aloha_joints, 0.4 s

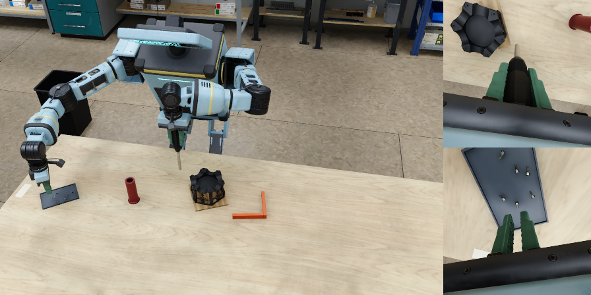R joints 107 43 -83 55 83 -84 68, 630 -429 814, -1 0 -100, 84 54 0, 12. L joints 132 26 -85 99 -77 99 -106, 482 90 1030, -1 0 -100, 0 -100 0, 28. Torso joints 379. Base. Camera 1744 590 2098, -75 -19 -64, -23 97 -3
[2.305, 0.457, -1.475, 1.723, -1.336, 1.732, -1.848, 0.25, 1.865, 0.759, -1.441, 0.957, 1.457, -1.472, 1.190, 0.11, 0.379, 0.000, 0.000, 0.000]

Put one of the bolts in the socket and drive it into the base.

[2.305, 0.457, -1.475, 1.723, -1.335, 1.733, -1.848, 0.00, 1.824, 0.745, -1.428, 0.922, 1.446, -1.430, 1.307, 0.11, 0.379, 0.000, 0.000, 0.000]
